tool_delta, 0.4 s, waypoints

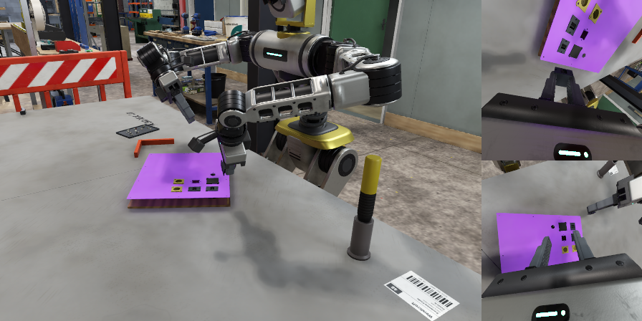R -143 289 1000, 55 75 -36, 12 -50 -86, 43. L -30 369 839, -7 84 54, -25 -54 81, 21. Base. Camera 485, 0 39 92, 100 0 0

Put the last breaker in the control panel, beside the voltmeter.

R500500500500501500500 L523581524471507573490 B500500500
